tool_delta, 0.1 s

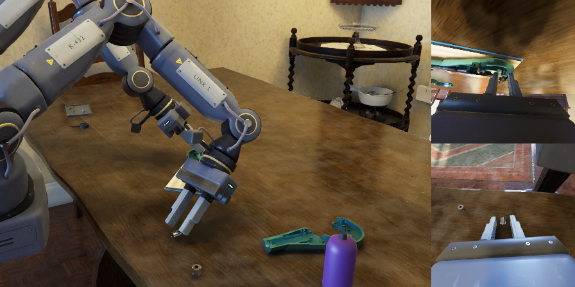R -64 482 800, -52 68 -51, -69 0 72, 30. L -37 472 1164, 68 73 -6, 8 0 100, 21. Base. Camera 511, 0 37 93, 100 -1 0

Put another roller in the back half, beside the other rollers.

R496500504500500499500
